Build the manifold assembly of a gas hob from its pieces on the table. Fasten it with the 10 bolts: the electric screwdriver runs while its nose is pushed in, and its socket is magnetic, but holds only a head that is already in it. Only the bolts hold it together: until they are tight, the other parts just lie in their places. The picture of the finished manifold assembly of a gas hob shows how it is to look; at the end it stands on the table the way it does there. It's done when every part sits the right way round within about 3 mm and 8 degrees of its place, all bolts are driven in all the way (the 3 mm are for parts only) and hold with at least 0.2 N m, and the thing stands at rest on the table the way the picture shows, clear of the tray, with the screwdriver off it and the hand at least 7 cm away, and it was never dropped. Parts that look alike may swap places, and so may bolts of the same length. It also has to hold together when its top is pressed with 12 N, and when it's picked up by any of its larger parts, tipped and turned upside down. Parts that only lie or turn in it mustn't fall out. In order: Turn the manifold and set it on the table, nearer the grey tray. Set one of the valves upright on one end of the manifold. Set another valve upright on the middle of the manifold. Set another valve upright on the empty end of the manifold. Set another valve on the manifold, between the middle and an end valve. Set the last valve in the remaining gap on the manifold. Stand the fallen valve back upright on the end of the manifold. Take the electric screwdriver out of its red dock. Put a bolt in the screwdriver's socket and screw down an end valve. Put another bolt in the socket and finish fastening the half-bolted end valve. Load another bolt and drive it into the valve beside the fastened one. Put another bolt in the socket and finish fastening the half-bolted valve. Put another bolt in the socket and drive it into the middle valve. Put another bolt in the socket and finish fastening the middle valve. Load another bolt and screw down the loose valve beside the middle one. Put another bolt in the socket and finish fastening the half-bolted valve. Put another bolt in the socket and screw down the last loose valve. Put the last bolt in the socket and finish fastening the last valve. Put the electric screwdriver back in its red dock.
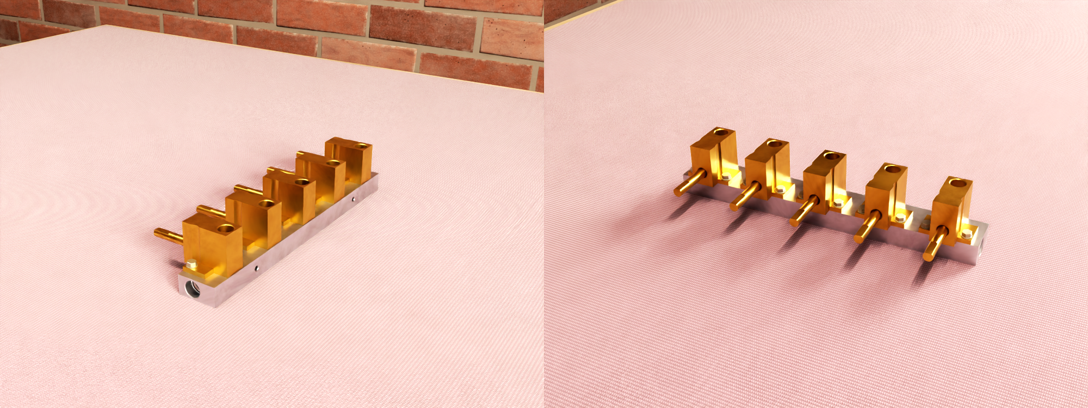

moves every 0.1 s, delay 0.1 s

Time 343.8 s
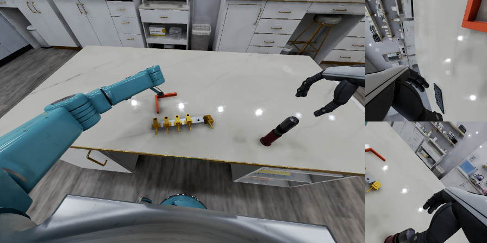C554 R592565314500600500494500600060t515509625i521584626m504584625e633537232 L428605371424560474532500405061t515491625i521415626m504415625e423567308

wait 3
B500497500
B499490500
B498481500
B498472500
B497464499
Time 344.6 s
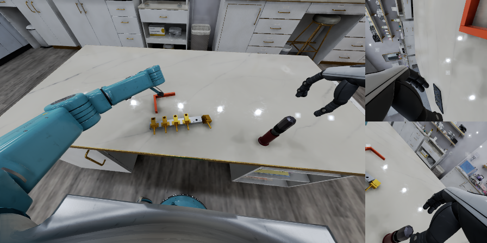C554 R592565314500600500494500600060t515509625i521584626m504584625e635537231 L429605371424560474532500405061t515491625i521415626m504415625e426567307

B496457499
B496450500
B496444500
B495439499
B494436499
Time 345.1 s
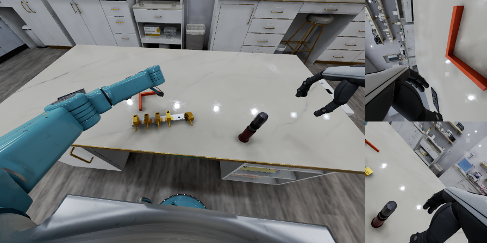C555 R592565314500600500494500600060t515509625i521584626m504584625e636537231 L429605371424560474532500405061t515491625i521415626m504415625e427567307

B494433499
B494431499
B494431500
B494432500
B495434499
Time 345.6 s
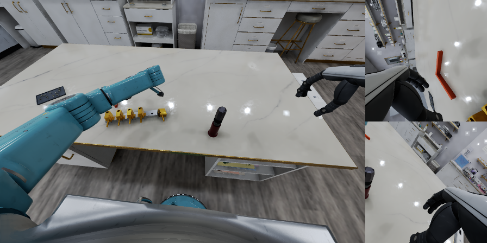C554 R592565314500600500494500600060t515509625i521584626m504584625e636537231 L428605371424560474532501405061t515491625i521415626m504415625e427567307

B495437499
B495442499
B495447500
B496453500
B497460500
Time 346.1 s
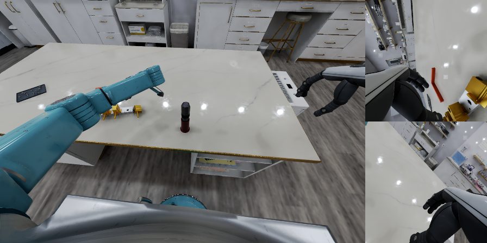C554 R592565314500600500494500600060t515509625i521584626m504584625e635537231 L428605371424560475532501405061t515491625i521415626m504415625e426567307

B498468499
B498476499
B498485500
B499494500
hold
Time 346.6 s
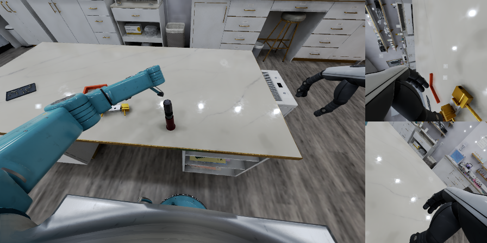C554 R592565315500600500494500600060t515509625i521584626m504584625e632537232 L428605371424560475532501405061t515491625i521415626m504415625e423567308

hold
hold
hold
L500500500
hold
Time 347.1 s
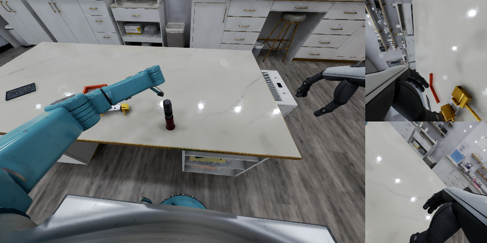C554 R592565314500600500494500600060t515509625i521584626m504584625e633537232 L428605371424560475532500405061t515491625i521415626m504415625e423567308

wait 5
L500503500
L500506500
L499511499
L499514499
L499514499
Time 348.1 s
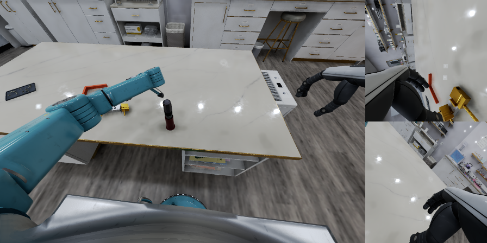C554 R592565314500600500494500600060t515509625i521584626m504584625e633537232 L428608371424560474532500405061t515491625i521415626m504415625e424568307

L498511500
L498506500500499500500
hold
L500501500500500500500
hold
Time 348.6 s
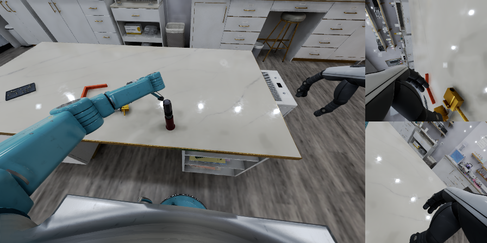C554 R592565314500600500494500600060t515509625i521584626m504584625e633537232 L428612371425560474533500406061t515491625i521415626m504415625e425570306

L500500500
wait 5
L500501500
L499505500
L498510499
L496516499
L495520498
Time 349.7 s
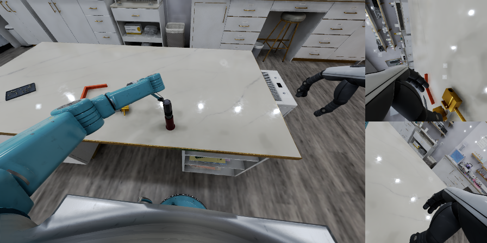C554 R592565314500600500494500600060t515509625i521584626m504584625e633537232 L427615371425560474533500406061t515491625i521415626m504415625e425571306

L494523498
L494523498
L493520499500500501500
L493516498
L493511498
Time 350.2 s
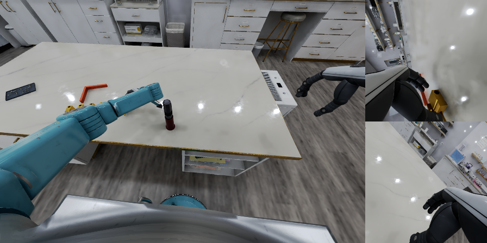C554 R592565314500600500494500600060t515509625i521584626m504584625e633537232 L424626370424559474533500406061t515491625i521415626m504415625e426575303

L494507498
L496504499
L498503499
hold
hold
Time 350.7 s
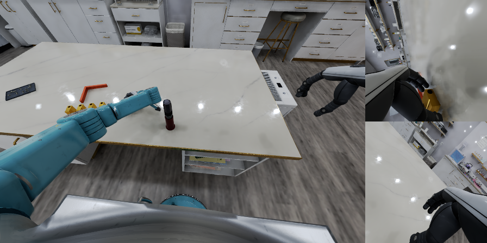C554 R592565314500600500494500600060t515509625i521584626m504584625e633537232 L421629369424559474533501406061t515491625i521415626m504415625e425576303

Lt500499500m500502500
Lt500496500i500504500m500505500
Lm500505500
Lt500496500m500505500
Lt500496500i500505500m500505500
Li500505500m500505500
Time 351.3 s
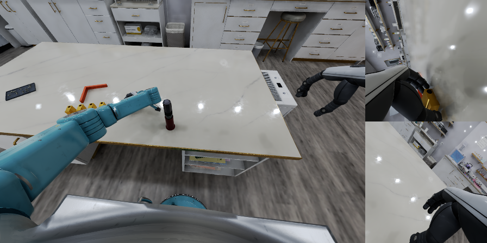C554 R592565314500600500494500600060t515509625i521584626m504584625e633537232 L421629369424559474533501406052t516487625i521419626m504421626e425576303

Lt499496500i500506500m500505500
Lt499496500i500506500m500505500
Lt500496500i500506500m500506500
Lt500495500m500500499
Lt500498499i500503499m500502499
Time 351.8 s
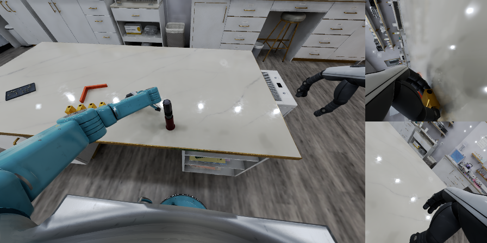C555 R592565314500600500494500600060t515509625i521584626m504584625e633537232 L421629369424559474533501406040t515482625i521427626m504426625e425576303

Lt501489498i500508498m500505499
Lt501480496i500514497m500508498
Lt502476494i499517495m500509497
Li499516496
Lt502476494i499517496m500509498
hold
hold
hold
Lm500509497
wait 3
L500498500
L500495500
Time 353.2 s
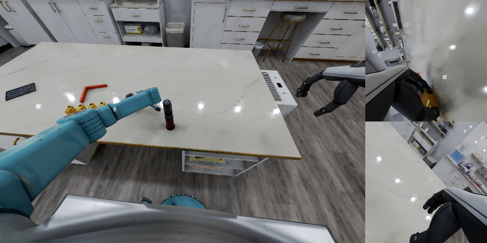C555 R592565314500600500494500600060t515509625i521584626m504584625e633537232 L421629369424559474533500406037t515481624i521429626m504428625e425576303

L500489500500500499500
L499484500499500498500
L498482501497500496500
L498484501495500494500t501476494
L497488501493499491500
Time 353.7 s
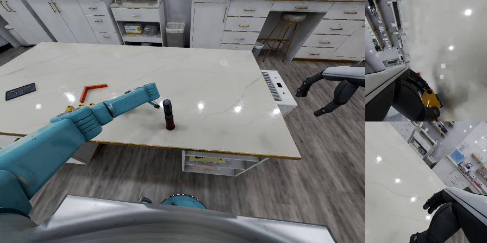C555 R592565314500600500494500600060t515509625i521584626m504584625e633537232 L421623369427562472533496406037t516481624i521429626m504428625e421573303

L496493501490499488500e491488504
L495495501489499486500t500476494
L494495501489499485500
L495496501489499484500
L494496502489499484500
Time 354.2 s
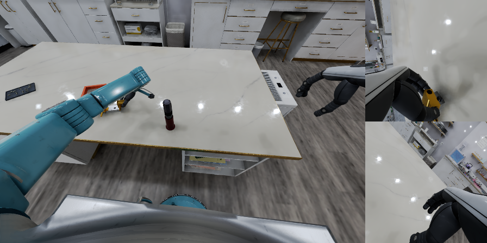C555 R592565314500600500494500600060t515509625i521584626m504584625e633537232 L419620369443571459530471409037t515481624i521429626m504428625e417568305

L494495501490499484500
L494495500492499484500
L494495500494499483500
L494495500495498483500
L493495500495498482500
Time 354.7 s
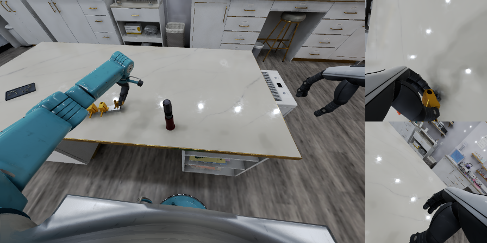C555 R592565314500600500494500600060t515509625i521584626m504584625e633537232 L417618369466577446520450416037t515481624i521429626m504428625e414564306

L493496500496498482500
L493496500497498482500
L493495500498498482500
L493495500499497482500
L492495499500496482500
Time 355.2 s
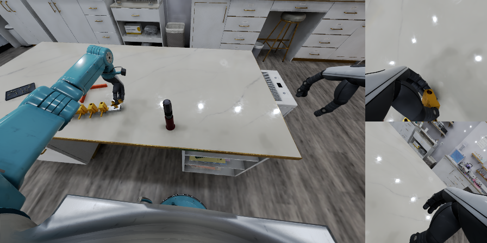C555 R592565314500600500494500600060t515509625i521584626m504584625e633537232 L415616369495580440504441420037t514481624i521429626m504428625e412560307

L492496499502496483500
L492496498503495483500
L492496498504495483500t502476494
L492496498505495483500
L492496498506494483500
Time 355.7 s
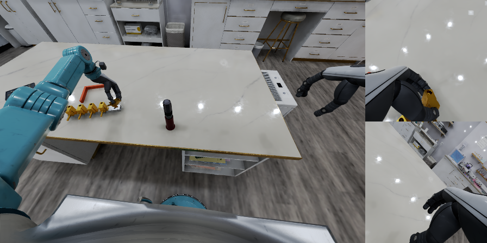C555 R592565314500600500494500600060t515509625i521584626m504584625e633537232 L412614368525580445492445417037t514481624i521429626m504428625e405560303

L492496498507493484500
L492496498508493485500
L493496498509492486500
L493496498509492486500t503476494
L493496497510491487500
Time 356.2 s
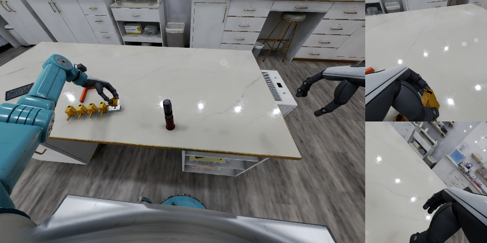C555 R592565314500600500494500600060t515509625i521584626m504584625e633537232 L409612368553575461490460409037t514481624i521429626m504428625e396568294

L493496496510491487500e483517473
L493497496511491488500
L493497497512490489500
L494497497512489491500
L495497496512489491500
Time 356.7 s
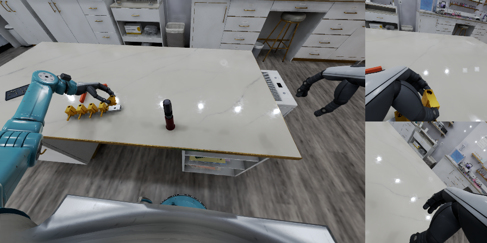C555 R592565314500600500494500600060t515509625i521584626m504584625e633537232 L406610367573567487499481402037t514481624i521429626m504428625e388578279

L495498496511490491500
L496503497509492493500
L497509499507494495500
L498514499504496497500
L499516499502498498500
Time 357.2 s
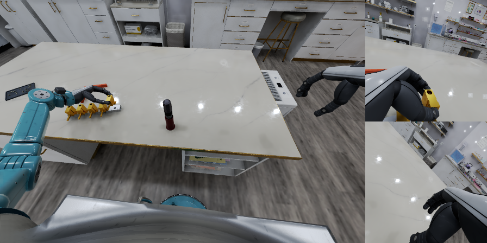C555 R592565314500600500494500600060t515509625i521584626m504584625e633537232 L404612367581558509513497401037t514481624i521429626m504428625e389586270

L499514500
L499510500t504476494
hold
hold
hold
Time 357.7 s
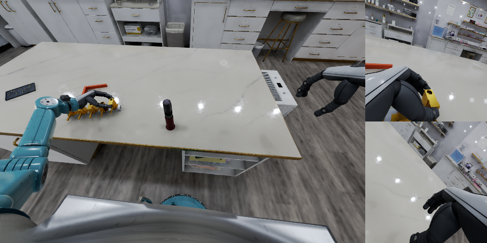C555 R592565314500600500494500600060t515509625i521584626m504584625e633537232 L404617367582556510514498401037t514481624i521429626m504428625e391587271

L500500500
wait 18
Lt503476494
L499499499
L499500499
L499501498500499501500
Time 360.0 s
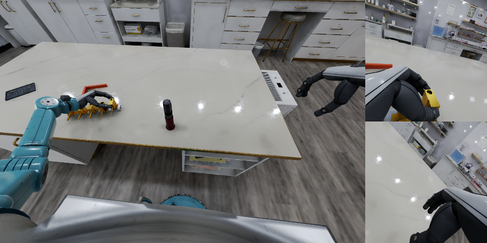C555 R592565314500600500494500600060t515509625i521584626m504584625e633537232 L404617367582557510514498401037t515481624i521429626m504428625e391587270

L499503498
L499504498501499501500
L500504499
L501504499
L501504500
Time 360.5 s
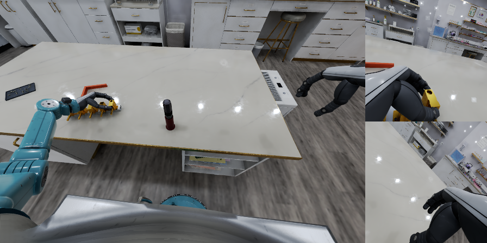C555 R592565314500600500494500600060t515509625i521584626m504584625e633537232 L404619366581558512515499401037t515481624i521429626m504428625e391588269

L500504500
hold
L500502499t502476494
L500500500
Lt501476494i500517495
hold
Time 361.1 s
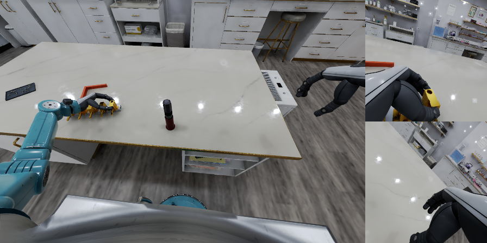C554 R592565314500600500494500600060t515509625i521584626m504584625e633537232 L404620366581558512515499401037t516481624i521429626m504429625e391588269

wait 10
Lm501508498
hold
hold
Lm500508498
hold
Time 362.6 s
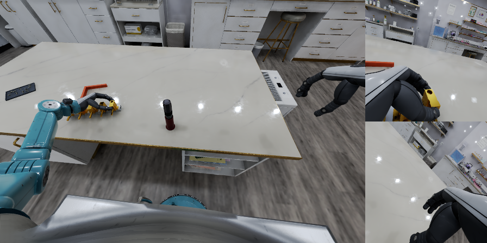C554 R592565314500600500494500600060t515509625i521584626m504584625e633537232 L404620366581558512515499401037t515481624i521429625m505428625e391588269

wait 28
L500500501500500501500
hold
L500501501500501501500
Li499516496
L500501500
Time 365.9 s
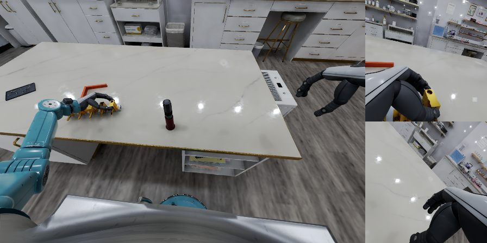C554 R592565314500600500494500600060t515509625i521584626m504584625e633537232 L403620367580559511514499401037t516481624i521430625m505429625e391588270

hold
L500501499
Lt501475494
hold
hold
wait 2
